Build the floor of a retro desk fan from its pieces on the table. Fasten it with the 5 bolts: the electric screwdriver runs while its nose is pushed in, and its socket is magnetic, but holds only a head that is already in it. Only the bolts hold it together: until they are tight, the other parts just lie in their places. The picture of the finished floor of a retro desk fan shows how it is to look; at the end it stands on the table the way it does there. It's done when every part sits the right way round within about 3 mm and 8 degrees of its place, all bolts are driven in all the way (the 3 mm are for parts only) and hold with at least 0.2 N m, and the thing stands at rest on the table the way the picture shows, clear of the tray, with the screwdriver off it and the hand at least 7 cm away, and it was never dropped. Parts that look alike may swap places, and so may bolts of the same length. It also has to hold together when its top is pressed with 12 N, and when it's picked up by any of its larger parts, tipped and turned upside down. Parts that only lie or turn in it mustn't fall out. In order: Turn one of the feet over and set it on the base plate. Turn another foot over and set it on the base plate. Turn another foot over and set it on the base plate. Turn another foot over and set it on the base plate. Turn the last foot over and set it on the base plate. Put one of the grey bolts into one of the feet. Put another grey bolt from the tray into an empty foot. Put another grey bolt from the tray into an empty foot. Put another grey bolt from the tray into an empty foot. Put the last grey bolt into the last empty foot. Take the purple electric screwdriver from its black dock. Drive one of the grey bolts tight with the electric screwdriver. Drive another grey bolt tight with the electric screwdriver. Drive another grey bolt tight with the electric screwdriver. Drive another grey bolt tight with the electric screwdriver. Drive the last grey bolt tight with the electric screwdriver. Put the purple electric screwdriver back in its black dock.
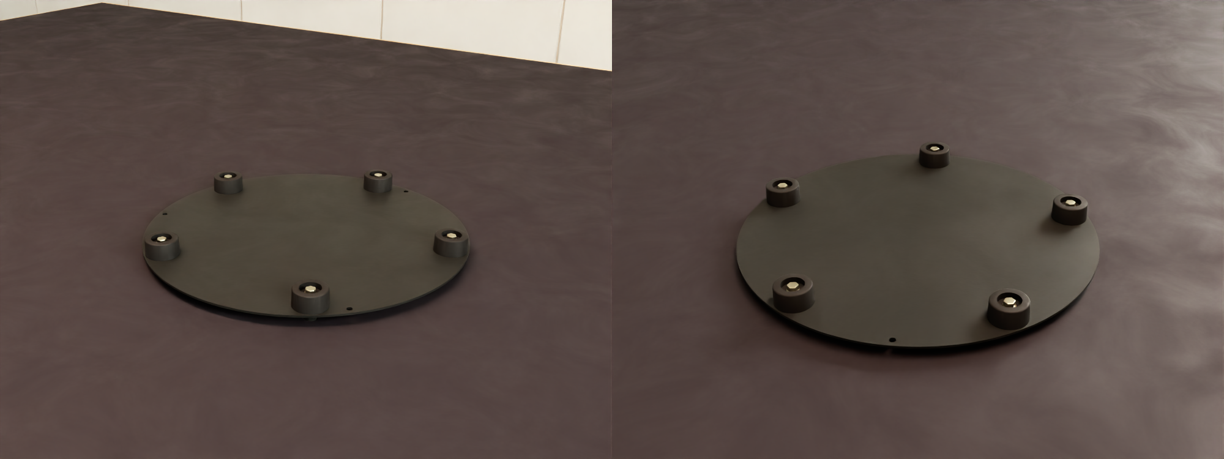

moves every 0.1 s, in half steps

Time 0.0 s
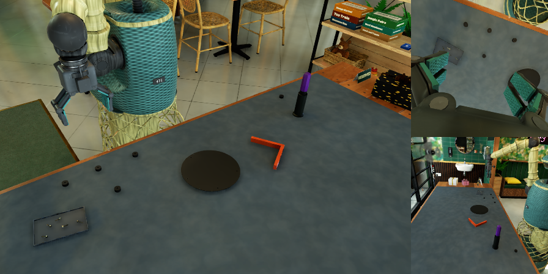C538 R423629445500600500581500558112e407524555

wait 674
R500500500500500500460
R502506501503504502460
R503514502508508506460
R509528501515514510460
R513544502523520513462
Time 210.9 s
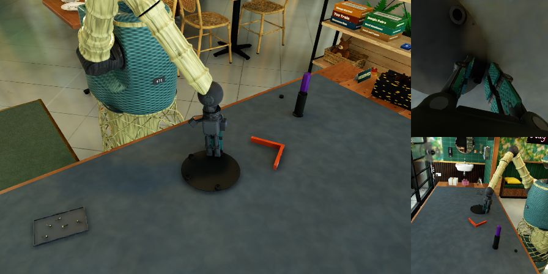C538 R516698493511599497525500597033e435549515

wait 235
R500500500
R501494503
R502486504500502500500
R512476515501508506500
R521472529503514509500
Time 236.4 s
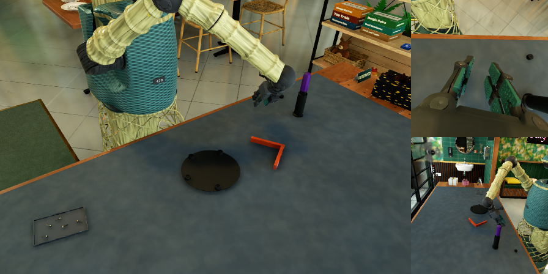C538 R567682559484576563597501524033e477571525

R564508580534544504500
R563514579534544499500
R560514579534544496500
R559516574532544495500
R557518573532544492500
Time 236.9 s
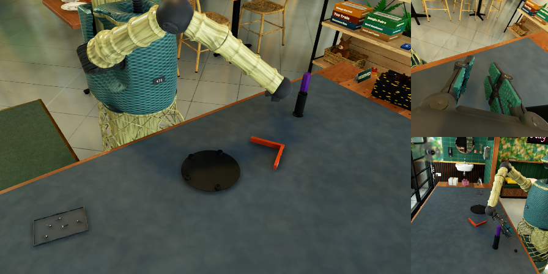C538 R585685581513552584599501484033e481585515

R554522573531542490500
R549526567528540490500
R541528554521532490500
R531524540516526491500
R516520523511516495500
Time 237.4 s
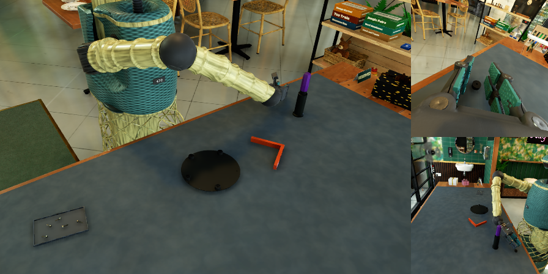C538 R597691598543530585589501455033e483609500

R506514509505508496500
R503506502
hold
hold
R498502499
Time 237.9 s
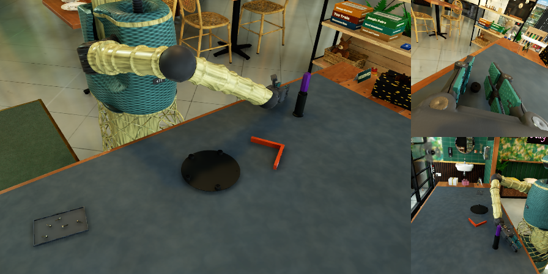C538 R598693599547528584587500452033e483615497

hold
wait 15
R500502500
R501508498
R502514497
R502518497
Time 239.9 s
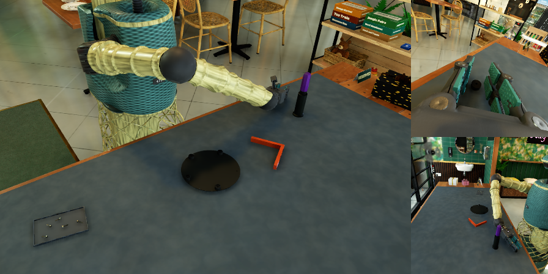C538 R598695599547528584587500452033e484617497

R501516498
R500510500
R500506500
hold
hold
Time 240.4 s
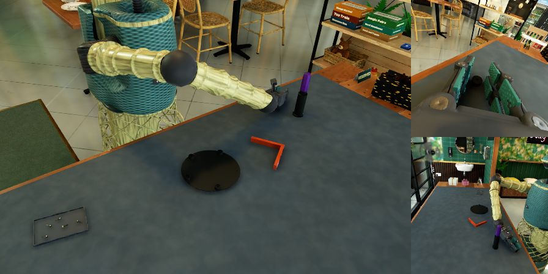C538 R598698598547527584587500452033e484619497

R500500500500502500480
hold
hold
hold
hold
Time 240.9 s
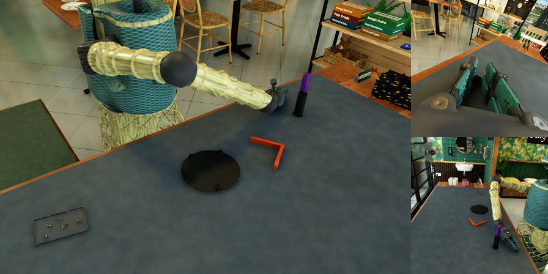C538 R598698598547527584587500451020e484619496

hold
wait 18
Re499504497
R499500502e495524487
Re488544475
Re487552472
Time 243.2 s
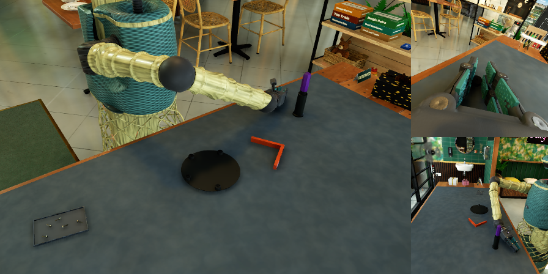C538 R598698599547528584587500451020e482624494

Re487552472
Re489550478
Re489550481
Re491548482
Re491544484
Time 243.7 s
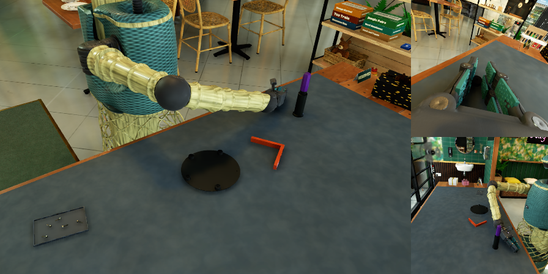C538 R598698599547528584587500451020e479637487

Re492544487
Re491544489
Re492544490
Re492544490
Re493542493
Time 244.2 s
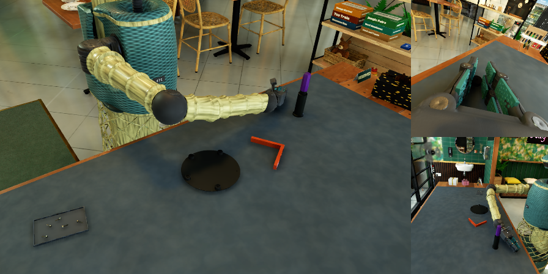C538 R598698599547528584587500451020e476648484

Re492544494
Re493544496
Re492544497
Re494544498
Re493546500
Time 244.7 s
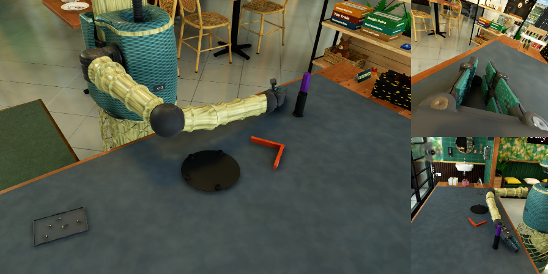C538 R598698599547528584587500451020e474661482

Re491550503
R500500500e491540506
R501496498e493516507
R499486494496498502500
R492474487488494507500
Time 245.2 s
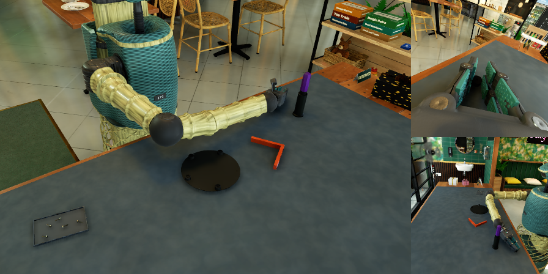C538 R598697598547529584587500451020e473667481

R483468479479490510500e500396500
R476472467468486515500e504366501
R470478458460484519500e508348506
R467486456455482520500e514350515
R467494456453480519500e519360522
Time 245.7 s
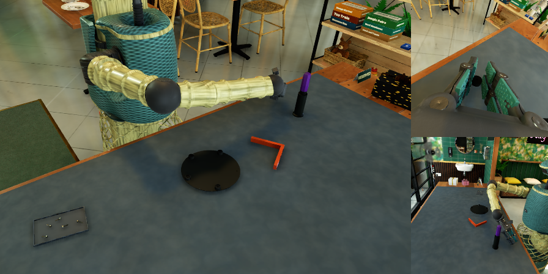C538 R591690588531558576593500463020e472633485

R466498458452480518500e520370531
R464502456450482517500e520380535
R464504454449480514500e517388543
R462506453451480512500
R462510453450482510500e508406556
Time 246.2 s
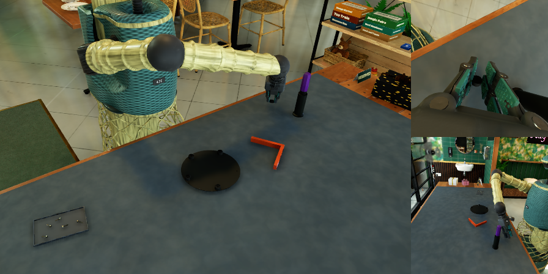C538 R582690575510588546598500480020e475602496

R460512451450482510500
R460516449449480507500
R460524451451480505500e508428563
R463528458456484504500
R469530467466488504500
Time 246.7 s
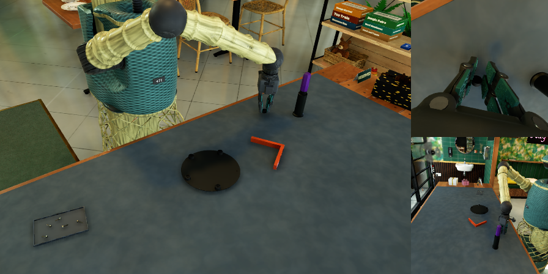C538 R571695562500600504600500497020e476582511

R482526480477492501500
R491518492488496499500
R497510498496498499500
R499506502
R499502502
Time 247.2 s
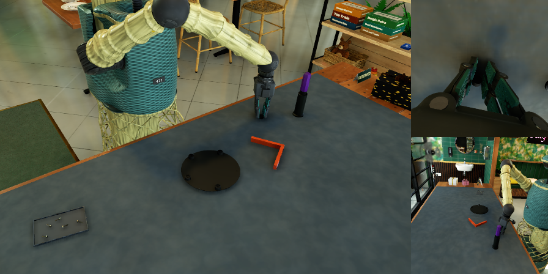C538 R569700559500600492600500501020e478578517

R499502502502500501515
R499502502502500501512
hold
hold
hold
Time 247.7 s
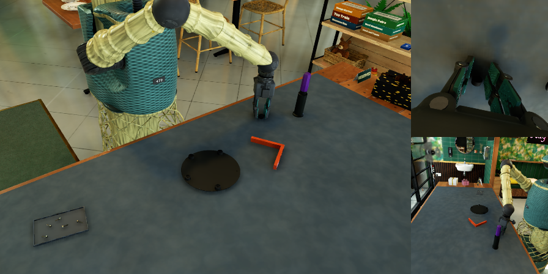C538 R568700559500600493600500501032e478579517

hold
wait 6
R500498500506500499500e493514478
R500494500514500500500
R501492496529500500500
R501488496543500500500
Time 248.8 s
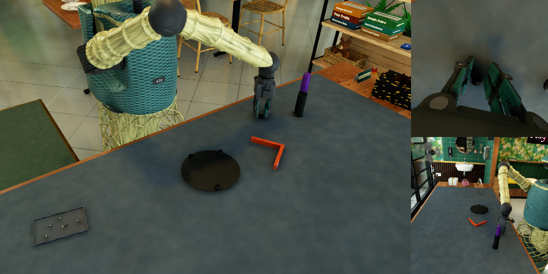C538 R569699559500600505600500501032e475584508

R500490493552500501500e456598383
R501490488558500500500
R501492488559500502500
R501492488559500502500e457636410
R501494488559500502500
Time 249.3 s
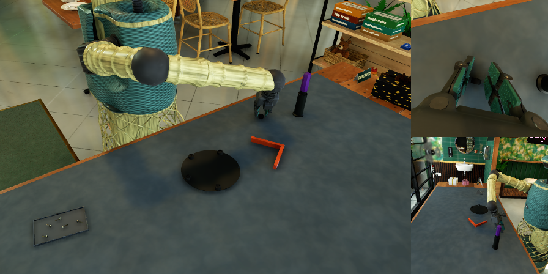C538 R569696557499584554600501501032e463614480

R500498486560500500500e462646438
R500498486560500500500
R502500487559500502500e474646468
R501504488558500500500
R500508490555502501500
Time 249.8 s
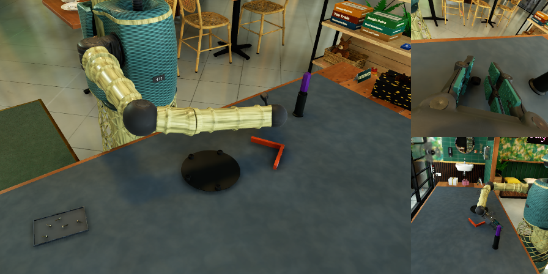C538 R569695553498549587600500502032e455652469

R498508492545502501500e484610499
R500504493532500500500
R498502499517500500500
R500498500507500500500
hold
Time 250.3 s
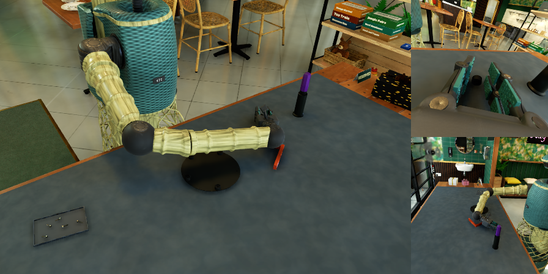C538 R568696551499521598600500501032e453669469

hold
hold
hold
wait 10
R500500500500500500481
hold
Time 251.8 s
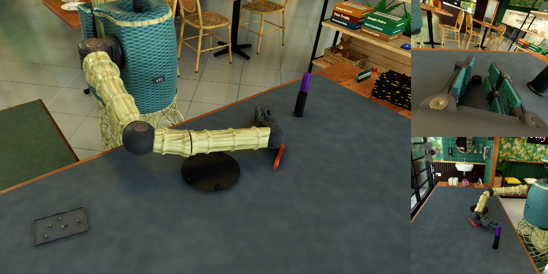C538 R568696551499521598600500501029e453669469

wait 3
R501500503500500500492
hold
R500500500
hold
hold
